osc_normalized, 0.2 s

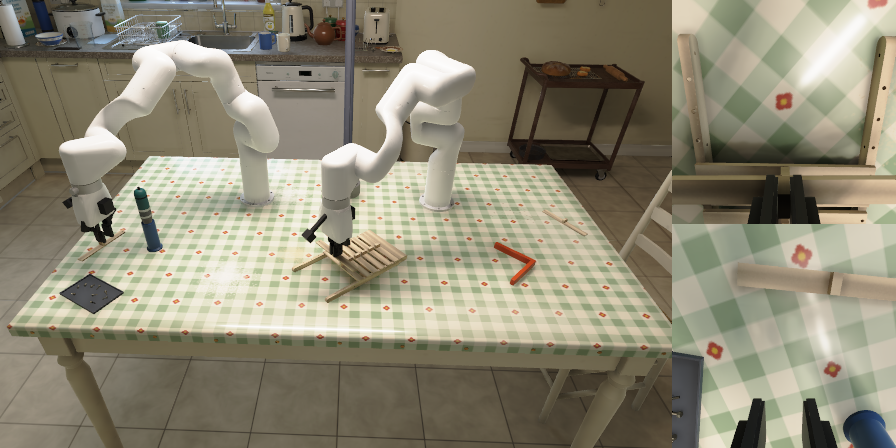R 434 -708 103, 0 0 -100, -95 31 0, 23. L 470 -23 97, 0 1 -100, -75 -66 0, 7. Camera 1507 12 891, -82 -3 -57, -4 100 1

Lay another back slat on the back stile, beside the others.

[-0.203, -0.160, 0.006, -0.001, -0.001, -0.070, 0.48, -0.001, -0.007, -0.044, 0.000, 0.000, 0.000, 0.99]
